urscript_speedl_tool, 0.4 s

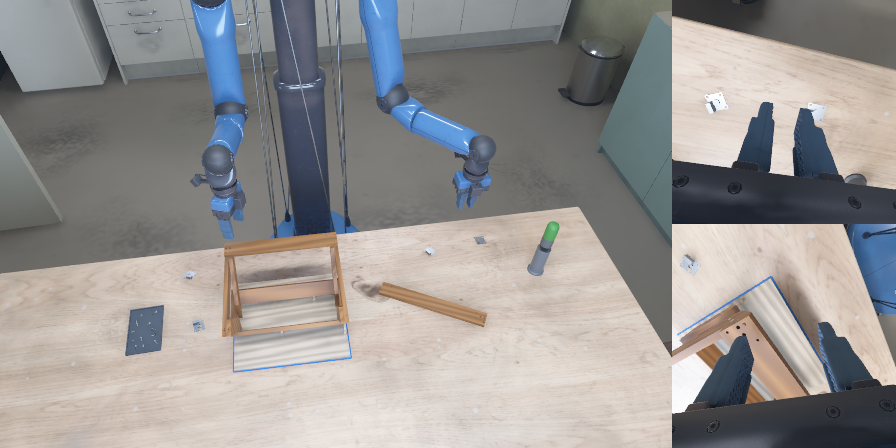R -311 1057 958, 1 100 -8, 23 7 97, 62. L 360 1149 1116, -5 100 6, 99 4 16, 22. Base. Camera 2051, -2 74 67, 100 3 0

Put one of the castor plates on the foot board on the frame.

speedl(in_tool([0.215, 0.006, 0.031, 0.05, 0.05, 0.54]), a=5) # right
rq_move(86) # right
speedl(in_tool([-0.103, 0.114, 0.150, -0.06, -0.13, -0.01]), a=5) # left
rq_move(194) # left
set_base([0.000, 0.000, 0.000])
